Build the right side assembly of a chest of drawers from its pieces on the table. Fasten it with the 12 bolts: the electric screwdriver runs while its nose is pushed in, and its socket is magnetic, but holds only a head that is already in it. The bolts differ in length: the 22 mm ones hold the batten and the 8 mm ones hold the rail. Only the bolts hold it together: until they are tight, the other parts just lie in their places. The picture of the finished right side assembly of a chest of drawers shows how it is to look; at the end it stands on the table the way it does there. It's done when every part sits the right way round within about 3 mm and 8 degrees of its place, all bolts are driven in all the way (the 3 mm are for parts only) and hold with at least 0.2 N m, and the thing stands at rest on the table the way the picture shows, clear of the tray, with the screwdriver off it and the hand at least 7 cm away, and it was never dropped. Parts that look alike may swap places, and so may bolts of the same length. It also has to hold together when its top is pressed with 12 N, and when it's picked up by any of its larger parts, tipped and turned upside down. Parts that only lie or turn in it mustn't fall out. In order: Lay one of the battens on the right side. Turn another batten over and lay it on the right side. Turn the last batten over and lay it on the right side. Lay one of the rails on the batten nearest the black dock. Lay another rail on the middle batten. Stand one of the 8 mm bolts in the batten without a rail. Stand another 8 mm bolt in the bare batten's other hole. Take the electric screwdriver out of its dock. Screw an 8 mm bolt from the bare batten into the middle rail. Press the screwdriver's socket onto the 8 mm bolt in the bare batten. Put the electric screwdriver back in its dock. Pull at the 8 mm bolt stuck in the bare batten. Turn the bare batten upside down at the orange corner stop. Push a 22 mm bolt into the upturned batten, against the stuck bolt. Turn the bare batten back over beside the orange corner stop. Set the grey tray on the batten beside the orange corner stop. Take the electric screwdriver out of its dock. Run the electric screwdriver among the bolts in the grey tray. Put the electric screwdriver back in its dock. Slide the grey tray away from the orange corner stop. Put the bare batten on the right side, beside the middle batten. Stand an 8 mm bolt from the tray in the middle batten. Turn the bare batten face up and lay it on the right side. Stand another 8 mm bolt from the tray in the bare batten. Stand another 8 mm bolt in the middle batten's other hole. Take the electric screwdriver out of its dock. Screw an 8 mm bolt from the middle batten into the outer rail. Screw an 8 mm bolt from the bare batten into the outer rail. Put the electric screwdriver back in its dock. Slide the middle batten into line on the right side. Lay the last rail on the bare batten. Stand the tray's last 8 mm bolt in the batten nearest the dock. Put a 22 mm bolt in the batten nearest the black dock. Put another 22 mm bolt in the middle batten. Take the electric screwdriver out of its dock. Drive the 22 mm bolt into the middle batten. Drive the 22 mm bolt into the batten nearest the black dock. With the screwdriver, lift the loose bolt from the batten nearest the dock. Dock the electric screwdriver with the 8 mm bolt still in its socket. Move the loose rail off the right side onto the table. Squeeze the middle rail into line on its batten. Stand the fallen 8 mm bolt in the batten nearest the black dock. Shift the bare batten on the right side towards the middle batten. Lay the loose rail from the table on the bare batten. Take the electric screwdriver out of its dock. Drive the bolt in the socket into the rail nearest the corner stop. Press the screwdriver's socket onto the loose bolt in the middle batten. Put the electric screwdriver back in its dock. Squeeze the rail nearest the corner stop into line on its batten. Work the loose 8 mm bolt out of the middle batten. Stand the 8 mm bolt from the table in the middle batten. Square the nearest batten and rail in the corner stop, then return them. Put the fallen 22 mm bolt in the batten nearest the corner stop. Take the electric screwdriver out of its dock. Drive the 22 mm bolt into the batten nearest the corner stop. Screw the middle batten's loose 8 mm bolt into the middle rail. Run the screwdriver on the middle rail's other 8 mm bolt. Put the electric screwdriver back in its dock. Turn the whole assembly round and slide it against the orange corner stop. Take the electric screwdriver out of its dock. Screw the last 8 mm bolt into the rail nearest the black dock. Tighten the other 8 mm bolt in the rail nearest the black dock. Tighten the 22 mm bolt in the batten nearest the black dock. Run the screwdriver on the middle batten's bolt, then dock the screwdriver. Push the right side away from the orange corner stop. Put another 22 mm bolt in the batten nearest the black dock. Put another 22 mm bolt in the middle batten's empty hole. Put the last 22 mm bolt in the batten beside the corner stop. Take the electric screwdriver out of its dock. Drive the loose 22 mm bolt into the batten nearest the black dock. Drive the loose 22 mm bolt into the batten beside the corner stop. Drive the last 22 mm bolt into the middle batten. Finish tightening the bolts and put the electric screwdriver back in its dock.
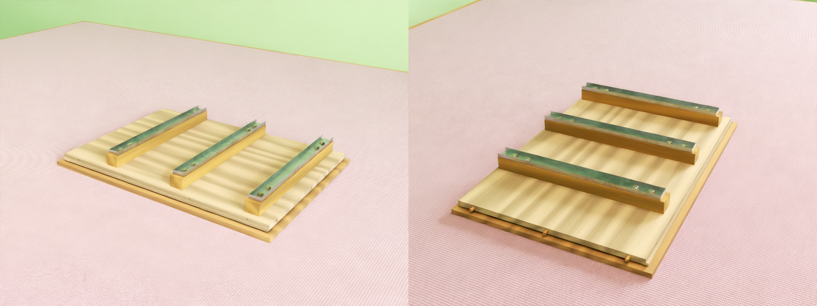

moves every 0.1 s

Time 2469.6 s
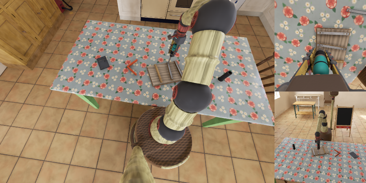C566 R575674416498600498531499405034e556552328

R499497499
hold
R500497498
R500497498
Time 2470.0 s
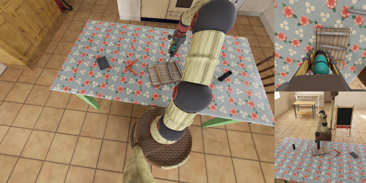C566 R575674415498600498531499405034e556552328

hold
hold
hold
hold
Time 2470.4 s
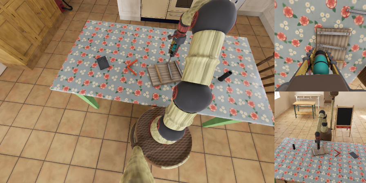C566 R575674415498600498531499405034e556552328

hold
hold
hold
hold
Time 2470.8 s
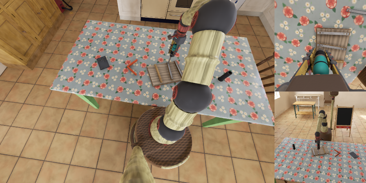C566 R575674415498600498531499405034e556552328

hold
hold
hold
hold
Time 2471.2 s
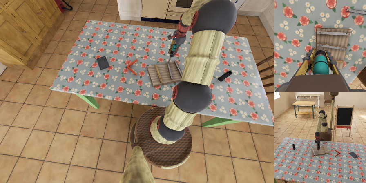C566 R575674415498600498531499405034e556552328

hold
hold
hold
hold
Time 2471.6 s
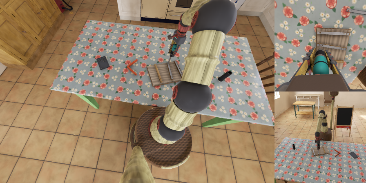C566 R575674415498600498531499405034e556552328

hold
hold
hold
hold
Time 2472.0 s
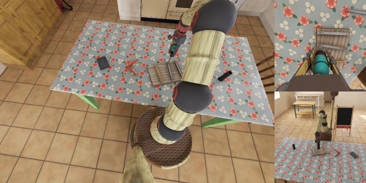C566 R575674415498600498531499405034e556552328

hold
hold
hold
hold
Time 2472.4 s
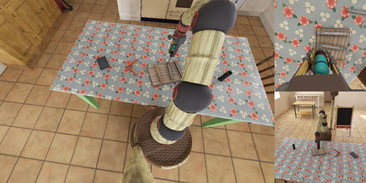C566 R575674415498600498531499405034e556552328

hold
hold
hold
hold
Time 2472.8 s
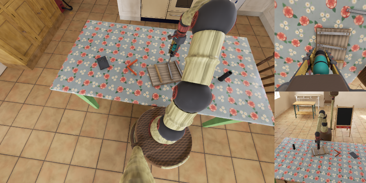C566 R575674415498600498531499405034e556552328

hold
hold
hold
hold
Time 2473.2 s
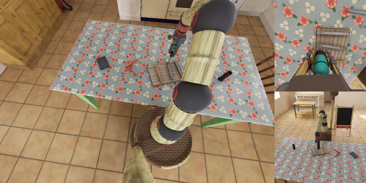C566 R575674415498600498531499405034e556552328

hold
hold
hold
hold
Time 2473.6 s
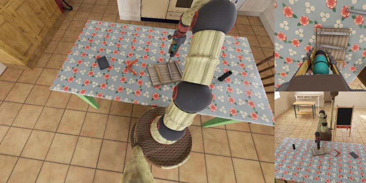C566 R575674415498600498531499405034e556552328

hold
hold
hold
hold
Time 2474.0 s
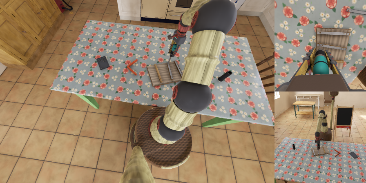C566 R575674415498600498531499405034e556552328

hold
hold
hold
hold
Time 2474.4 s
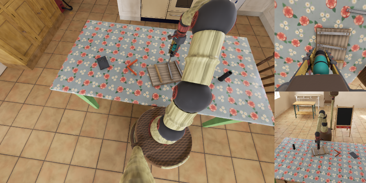C566 R575674415498600498531499405034e556552328

hold
hold
hold
hold
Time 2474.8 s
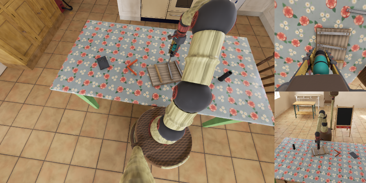C566 R575674415498600498531499405034e556552328

hold
hold
hold
hold
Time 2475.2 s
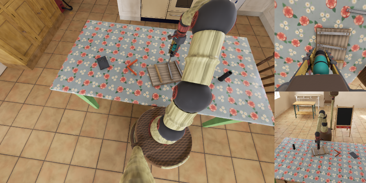C566 R575674415498600498531499405034e556552328

hold
hold
hold
hold
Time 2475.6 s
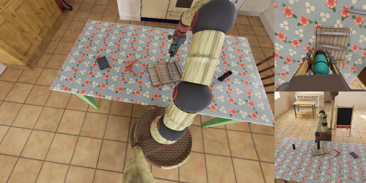C566 R575674415498600498531499405034e556552328

hold
hold
hold
hold
